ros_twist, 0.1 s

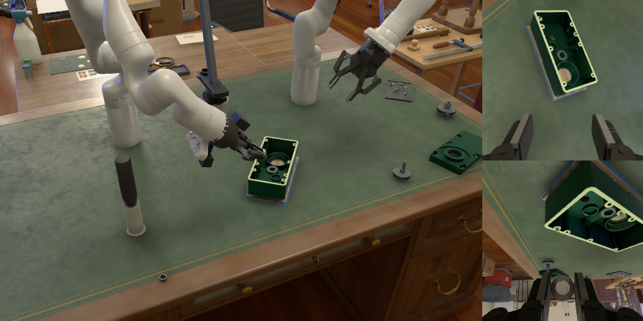R 513 -87 181, -2 72 -69, -100 2 5, 21. L 407 232 234, -1 -68 -74, -80 -43 41, 53. Camera 1319 -482 829, -73 32 -60, 40 91 0

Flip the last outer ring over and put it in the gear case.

right_twist: {linear: {x: -0.110, y: 0.177, z: 0.038}, angular: {x: 0.61, y: -0.02, z: 0.02}}
right_gripper: {position: 0.000}
left_twist: {linear: {x: 0.018, y: -0.065, z: 0.005}, angular: {x: -0.55, y: 0.77, z: 0.68}}
left_gripper: {position: 0.049}
